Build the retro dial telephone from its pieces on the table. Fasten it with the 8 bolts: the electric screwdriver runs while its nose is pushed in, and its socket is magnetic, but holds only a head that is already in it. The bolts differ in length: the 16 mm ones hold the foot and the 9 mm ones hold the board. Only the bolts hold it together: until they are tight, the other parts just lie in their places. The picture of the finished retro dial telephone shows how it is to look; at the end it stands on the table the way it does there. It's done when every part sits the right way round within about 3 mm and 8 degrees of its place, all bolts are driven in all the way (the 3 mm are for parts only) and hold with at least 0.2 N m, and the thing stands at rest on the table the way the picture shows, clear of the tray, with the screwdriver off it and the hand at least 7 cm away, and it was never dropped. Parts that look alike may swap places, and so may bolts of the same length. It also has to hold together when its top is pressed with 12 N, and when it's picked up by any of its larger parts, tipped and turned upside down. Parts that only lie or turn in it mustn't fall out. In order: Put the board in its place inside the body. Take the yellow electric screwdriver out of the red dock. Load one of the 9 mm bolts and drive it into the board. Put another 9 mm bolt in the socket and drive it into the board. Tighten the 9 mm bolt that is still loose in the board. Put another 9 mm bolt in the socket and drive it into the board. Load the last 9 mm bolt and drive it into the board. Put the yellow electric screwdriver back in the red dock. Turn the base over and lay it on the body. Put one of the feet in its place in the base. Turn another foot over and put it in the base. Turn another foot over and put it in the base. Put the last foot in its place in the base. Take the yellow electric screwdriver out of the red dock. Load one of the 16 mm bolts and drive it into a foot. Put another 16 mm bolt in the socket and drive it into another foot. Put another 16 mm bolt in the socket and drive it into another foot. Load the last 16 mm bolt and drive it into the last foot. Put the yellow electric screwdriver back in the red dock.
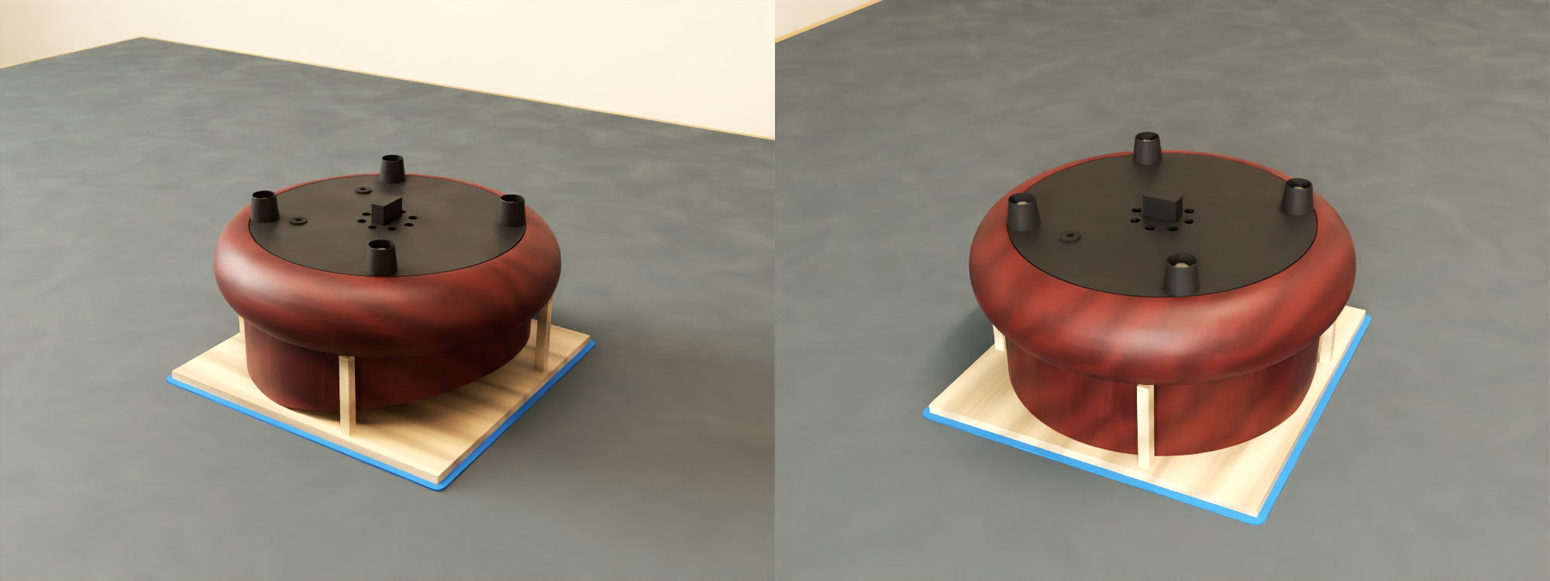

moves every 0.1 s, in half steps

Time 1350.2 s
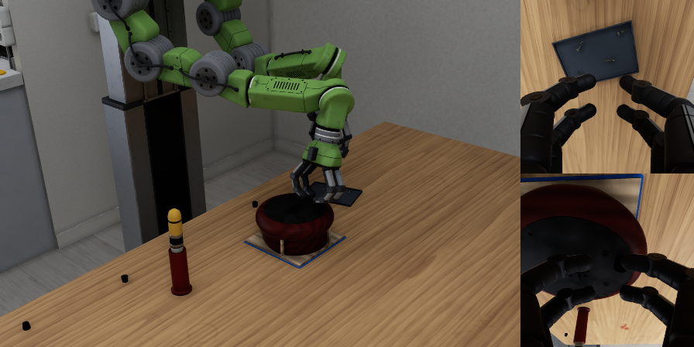C525 R526684611478595478572501431025t519479631i518521631m482520631r482479631e468614650 L543681679500600500428500570024t518520646i518480647m482480647r482519646e489631733

hold
hold
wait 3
Ri500499499
hold
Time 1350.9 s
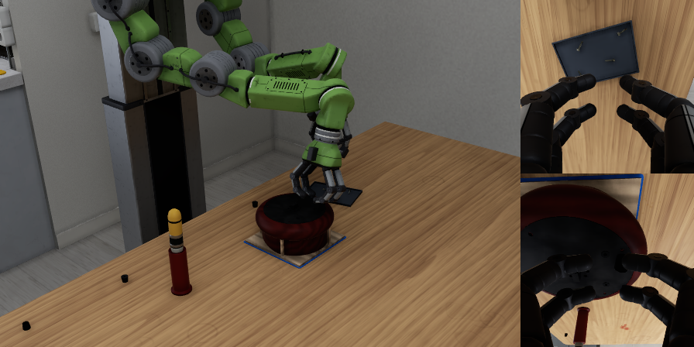C525 R526685611478595478572501431026t519479631i518521631m482520631r482479631e468614650 L543681679500600500428500570024t518520646i518480647m482480647r482519646e489631733

hold
hold
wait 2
Ri500500501
hold
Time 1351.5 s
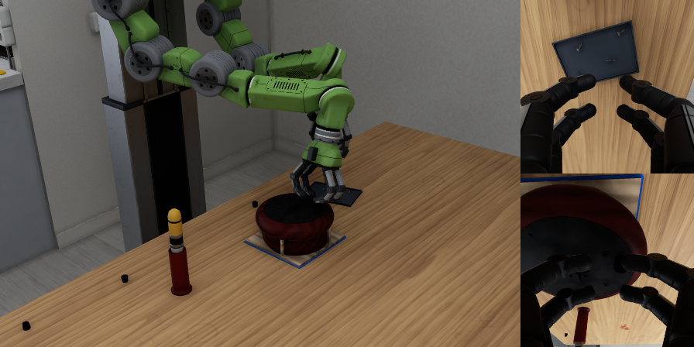C525 R526685611478595478572501431025t519479631i518521630m482520631r482479631e468614650 L543681679500600500428500570024t518520646i518480647m482480647r482519646e489631733

hold
hold
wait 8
Ri500499499
hold
